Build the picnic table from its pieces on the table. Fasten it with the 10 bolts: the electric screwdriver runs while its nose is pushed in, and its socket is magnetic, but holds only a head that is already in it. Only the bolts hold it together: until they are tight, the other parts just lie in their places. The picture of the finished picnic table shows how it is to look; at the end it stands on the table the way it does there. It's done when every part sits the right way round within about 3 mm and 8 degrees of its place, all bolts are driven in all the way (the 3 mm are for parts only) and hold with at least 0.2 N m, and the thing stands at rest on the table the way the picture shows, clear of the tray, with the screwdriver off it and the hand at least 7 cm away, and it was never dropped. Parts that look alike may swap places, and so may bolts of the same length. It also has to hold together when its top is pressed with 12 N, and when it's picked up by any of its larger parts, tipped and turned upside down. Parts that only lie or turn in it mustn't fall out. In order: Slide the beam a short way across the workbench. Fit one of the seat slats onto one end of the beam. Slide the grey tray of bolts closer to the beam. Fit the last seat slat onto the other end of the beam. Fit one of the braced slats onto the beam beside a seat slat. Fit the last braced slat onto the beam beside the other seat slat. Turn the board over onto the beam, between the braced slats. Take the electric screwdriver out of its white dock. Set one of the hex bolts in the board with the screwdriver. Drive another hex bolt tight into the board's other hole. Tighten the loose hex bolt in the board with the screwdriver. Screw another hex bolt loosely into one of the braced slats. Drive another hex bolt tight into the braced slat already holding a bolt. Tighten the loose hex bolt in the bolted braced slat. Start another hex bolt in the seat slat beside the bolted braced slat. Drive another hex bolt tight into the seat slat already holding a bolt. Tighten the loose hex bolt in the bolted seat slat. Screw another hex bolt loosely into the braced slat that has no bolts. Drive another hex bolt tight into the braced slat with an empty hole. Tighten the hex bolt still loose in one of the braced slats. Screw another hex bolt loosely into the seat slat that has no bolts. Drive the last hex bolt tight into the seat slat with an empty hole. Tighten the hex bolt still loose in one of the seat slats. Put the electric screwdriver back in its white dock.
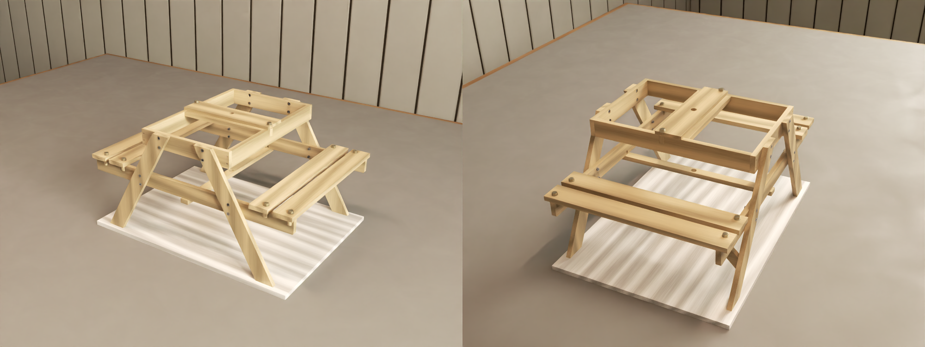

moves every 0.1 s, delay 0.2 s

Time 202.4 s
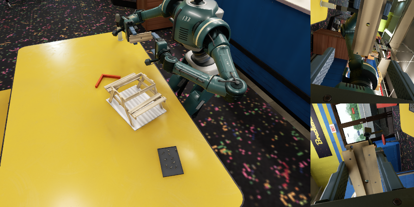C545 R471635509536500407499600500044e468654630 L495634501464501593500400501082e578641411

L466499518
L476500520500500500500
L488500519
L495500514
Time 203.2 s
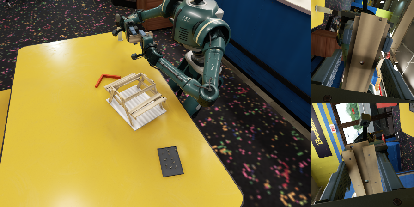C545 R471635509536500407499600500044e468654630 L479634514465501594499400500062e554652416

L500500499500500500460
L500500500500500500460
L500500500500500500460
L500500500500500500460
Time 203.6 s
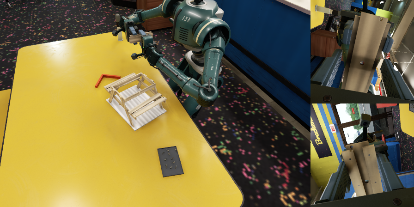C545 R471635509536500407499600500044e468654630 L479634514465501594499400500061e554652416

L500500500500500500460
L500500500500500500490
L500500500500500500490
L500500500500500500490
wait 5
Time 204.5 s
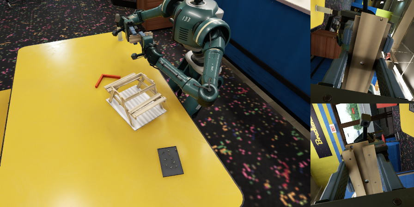C545 R471635509536500407499600500044e468654630 L479634514465501594499400500044e554652416

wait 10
R500500500500500500518
hold
hold
hold
R498499505 L501500496499500500500
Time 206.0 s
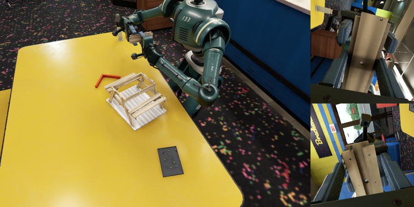C545 R471635509536500407499600500062e468654630 L479634514465501594499400500044e554652416

R494499516 L503501485498500501500
R489501528502500501500 L504505477493500503500
R485503538507500503500 L501513475484501505500
R483506542513501506500e513470532 L497519477476503508500
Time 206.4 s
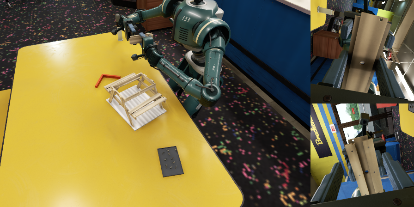C545 R468635516536501407499600501062e471653635 L480635508465505594501400505044e558650414

R484509542521501510500 L494521480472504509500
R485510541527501512500 L493521482471505508500
R485510540529502513500 L492521482472506508500
R484511541530502513500 L492521481472508507500
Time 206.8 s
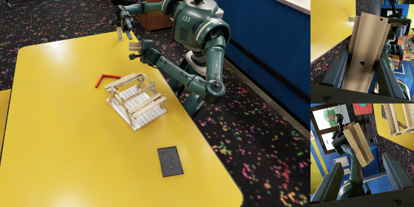C545 R462637532533527410488596524062e475643645 L478642500467532589513408538044e558644412

R483511542530502513500 L493521480472510507500
R483510542529502513500 L494521480473511506500
R483509542529502513500 L494520480473512505500
R482508542529502513500 L494519479473514504500
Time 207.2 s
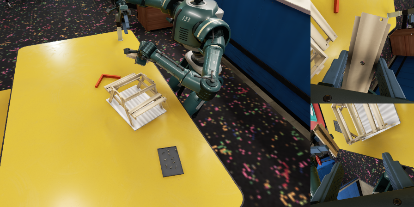C545 R455641550521568430472573562062e477631649 L475652491473563573528433569044e552638412

R483507543529502513500 L494519479474515502500e477486506
R484506541528501513500e494489495 L494519480474516501500
R486504535525501512500 L494519479474516500500
R489502528520501509500 L494518479475517499500
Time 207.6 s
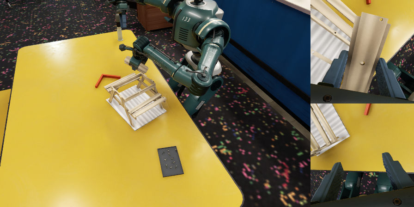C545 R447644568503593464464534587062e475627648 L473660482483586547547465581044e543634414

R493502519514500506500 L493518479477517497500
R496501511508500504500 L493516480478517496500
R498501504 L494515482481515496500
L496513486486511497500
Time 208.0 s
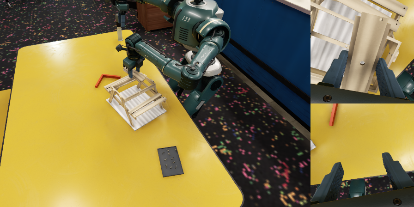C545 R443644579490599489463506593062e474624647 L470668473494598516567492574044e533629418

L498512492492506498500
L500510497497503499500
hold
L500501500500500500500
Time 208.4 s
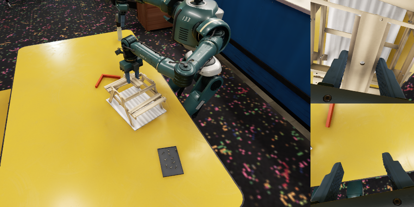C545 R443644579489599491463505593062e473624647 L469674467500600499577501564044e527629422

L500500500
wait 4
L500501500
L500507501
L500513501500501500500
L500514501
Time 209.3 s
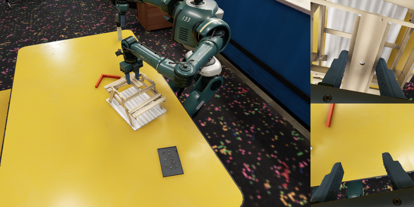C545 R443644579489599491463505593062e473624647 L469674467500600499577501564044e527629422

L500511500
L500508500
L500506500
hold
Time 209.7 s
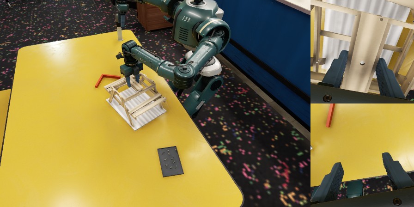C545 R443644579489599491463505593062e473624647 L469680468500600499577501563044e527632422

L500502500
hold
L501502499499500499500
L500502499
L500502500
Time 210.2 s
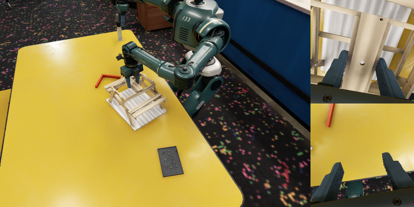C545 R443644579489599491463505593062e473624647 L468681468500600499577501563044e527632422

L500502499
L501502498
L501502499
L500502500
hold
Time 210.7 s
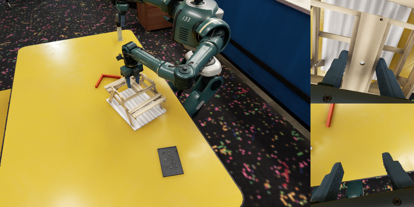C545 R443644579489599491463505593062e473624647 L469681468500600499578501563044e527632422

L501502500
hold
L501502499
hold
hold
R500500500
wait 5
L500502500
hold
L500501500
L501501498
L501501499
L500501500
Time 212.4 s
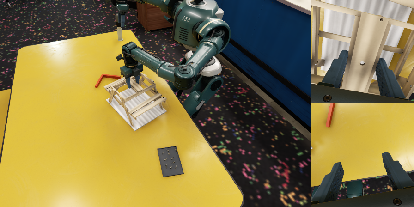C545 R443644579489599491463505593062e473624647 L469681467500600499578501563044e527632422

hold
L500501499
hold
L500501500
hold
hold
hold
L500502500
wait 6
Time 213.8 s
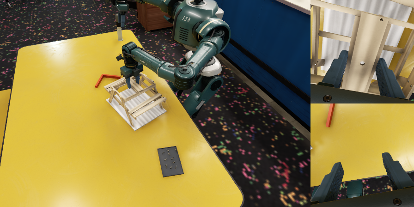C545 R443644579489599491463505593062e473624647 L469681467500600499577501563044e527632422

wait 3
L500501501
hold
L501501499
hold
L499501501
hold
L500500499
hold
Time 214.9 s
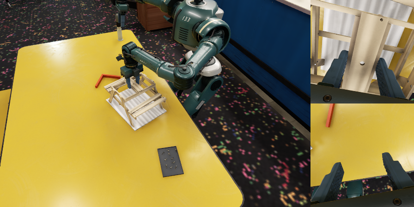C545 R443644579489599491463505593062e473624647 L469681468501600498578500563044e527632422

L499500500
L499500501
L499500500
L500500500
hold
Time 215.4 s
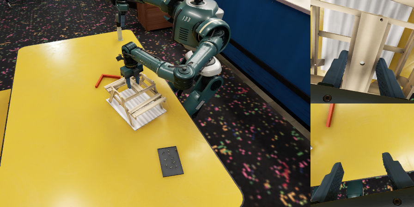C545 R443644579489599491463505593062e473624647 L469681467501600498578500563044e527632422

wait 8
L500501500
L500502500
L500503499
hold
hold
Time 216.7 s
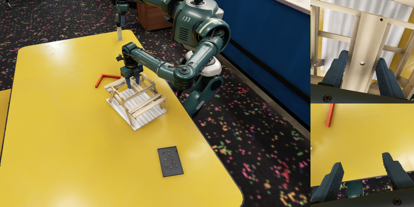C545 R443644579489599491463505593062e473624647 L469682467501600498578501563044e527633422

hold
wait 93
R499500502500499500505 L500502500500500500514
R494502511501497500500 L500502500500500500508
R487503522502495499500 L500500500
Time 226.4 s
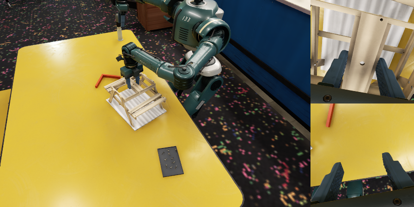C545 R443644579489599491463505593062e473624647 L469682467501600498578501563044e527633422

R481504534502492499497 L500491500
R477506543502490500500 L500481499501499501500
R475506546502489500500 L503470497500496501500e503484496
R476506546503488499500 L507463493500491501500
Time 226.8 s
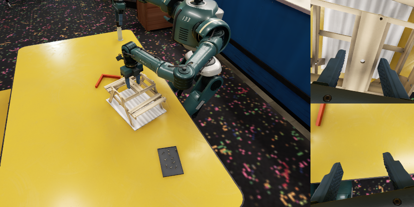C545 R435646593491599492452503588064e480624653 L469678467500600498577501564052e527631422

R477507547503488499500 L514464485500482502500
R479507548502489500500 L522470477501473503500
R482505550502489500500 L525475473501469503500
R485504551503488499500 L526478473501468503500
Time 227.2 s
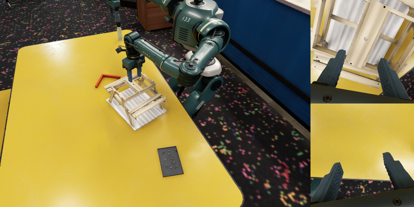C545 R425649611494600494439501579064e484624656 L473665463498600498563503578052e531626419

R489504552503488499500 L526480473502468503500
R494505552502489500500 L526481473503468503500
R501505553502490500500 L526480474503468503500e539491490
R506505552503490499500e516494509 L524481475502469503500
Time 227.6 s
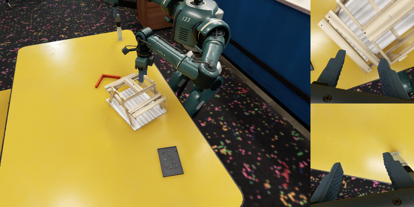C545 R419651636496600496425500566064e489624659 L486654450492600499513502599052e551622411

R507505552503489499500 L522483477503473503500
R507505552502489499500 L519486480503478503500
R508506552501490499500 L514490486502484501500
R508505551502491499500 L508493491501489500500
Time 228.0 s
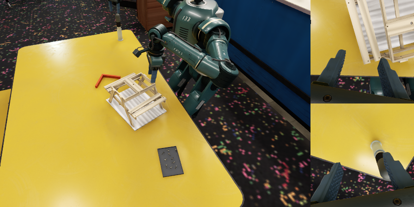C545 R422653659498600498416499554064e495621663 L496647440487599499473497596052e566619408

R507505545502491499500 L503497496
R505504536501492499500 L501499499500499500500
R503502525501495500500
R501501515501497500500
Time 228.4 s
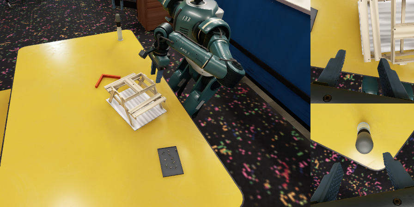C545 R425655676500600499410500543064e497621663 L499645438487599499463496593052e569619408

R501500507
hold
hold
hold
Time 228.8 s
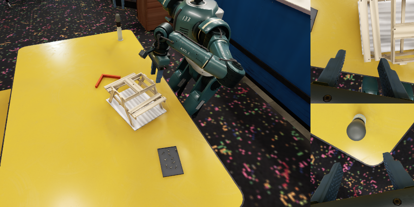C545 R425656682500600500408500540064e496621663 L499645438487599499463496593052e569619408

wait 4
R498503496
R494510488
R491520480
R491529478
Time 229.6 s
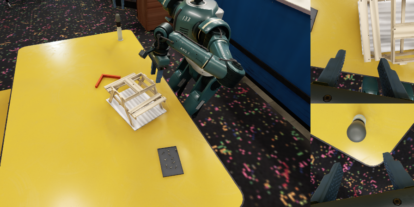C545 R424657680500600500408500540064e496621663 L499645438487599499464496593052e569619408

R494534482500500500490
R497535490
R499533497
R500529500
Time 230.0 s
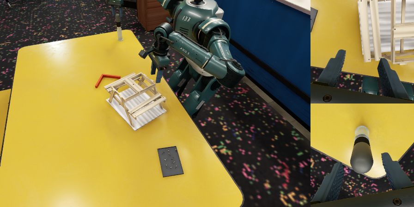C545 R421671673500600500408500540054e496622663 L499645438487599499464496593052e569619408

R500524501
R500518500
R500511500
hold
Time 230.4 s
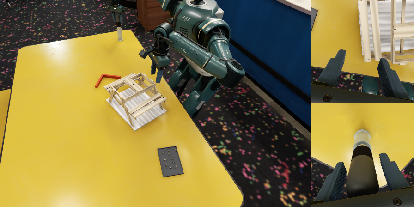C545 R421681673500600500408500540054e497623663 L499645438487599499464496593052e569619408

R500501500
R500500500500500500460
R500500500500500500460
R500500500500500500460
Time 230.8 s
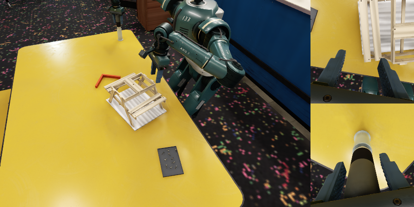C545 R421683673500600500408500540049e496623663 L499645438487599499464496593052e569619408

R500500500500500500460
hold
hold
hold
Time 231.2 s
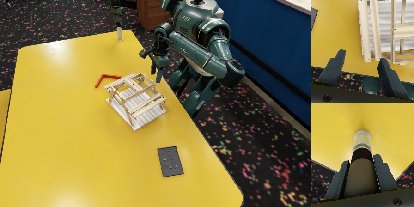C545 R421683673500600500408500540036e496623663 L499645438487599499464496593052e569619408

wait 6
R500499500
R500491500
R500481500
R500472500
R500467500
R500462500
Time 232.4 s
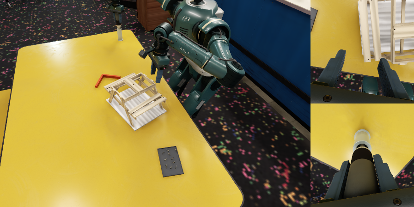C545 R421678673500600500408500540036e497623663 L499645438487599499464496593052e569619408

R499457500
R499454498
R499455494
R499463483498503501500
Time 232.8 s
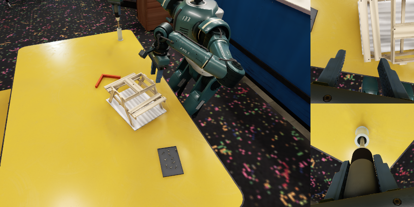C545 R421661673500600500408500540036e495622663 L499645438487599499463496593052e569619408

R498473470495506501500
R498482460494507501500
R499488456494508500500
R499490455493508500500e498498499
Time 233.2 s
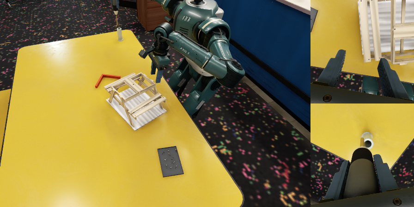C545 R420647661499600495411501546036e491622660 L499645438487599499464496593052e569619408

R498490455492508500500 Le500502500
R498491455493508500500e494499497
R498491456493508499500 Le500502500
R499489456492508500500e494497496
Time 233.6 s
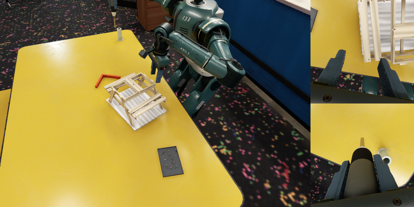C545 R420643644498599486417506555036e490623660 L499645438487599499464496593052e569618408

R500490455493507499500 Le499504500
R499489455493507499500e492496495
R498491455493508499500 Le499504500
R499488456492508499500e491496494
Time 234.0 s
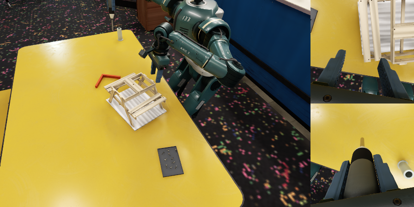C545 R420640625497597476424513563036e486623657 L499645438487599499464496593052e569618408

R502491456492508499500 Le499504500
R505488455492508499500e494496495
R509490456492508498500 Le499504500
R513489457492508498500e497497497
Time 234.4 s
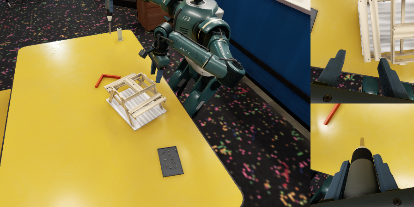C545 R421635604495594465434523571036e481624653 L499645438487599499464496593052e569618408

R516492459492508497500 Le499504500
R520491460492507498500e501496501
R524493461492507497500 Le499503500
R527490461492508497500e502496502
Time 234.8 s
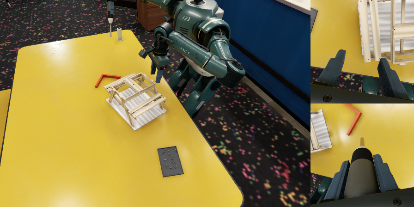C545 R427632588494590457442532575036e479624652 L499645438487599499464496593052e569618408

R527491462492508497500
R527490462491507497500
R527492462491507496500
R526492461491507496500
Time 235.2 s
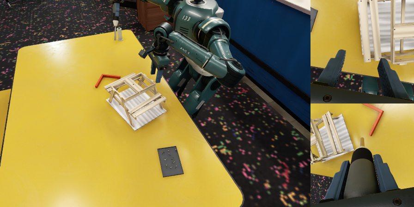C545 R438629571492585448453543577036e479623652 L499645438487599499463496593052e569618408

R526492460492507496500
R527493460492506496500e488498488
R527493461492506496500 Le499503500
R525493465492506496500e487497486
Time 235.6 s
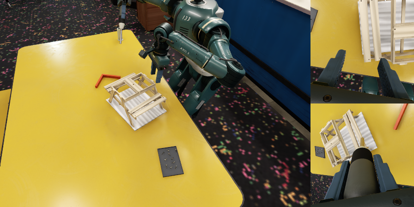C545 R450626554491579439464555576036e475623649 L499645438487599499463496593052e569618408

R521493470493505496500 Le499505500
R515493479494504497500e492494491
R510498487
R504496494498501500500
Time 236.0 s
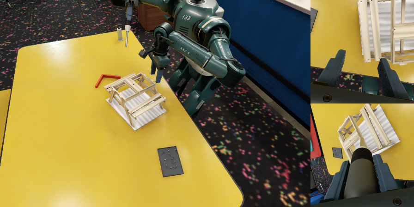C545 R461624539490572431475565572036e468623641 L499645438487599499463496593052e569619408

hold
hold
hold
R500499500
hold
